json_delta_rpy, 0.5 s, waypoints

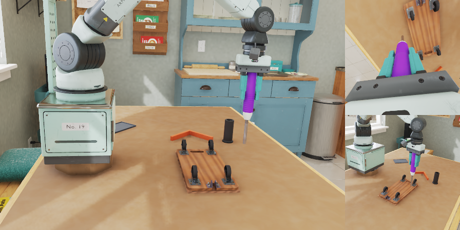R 516 -127 272, 0 -1 -100, -98 18 0, 32. Camera 144 -1026 453, 14 95 -26, 99 -14 4

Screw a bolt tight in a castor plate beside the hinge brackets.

{"arm": {"position": {"x": -51.2, "y": -74.8, "z": -45.2}, "rotation": {"roll": 0.1, "pitch": 0.5, "yaw": 8.3}, "grip": 0.00}}
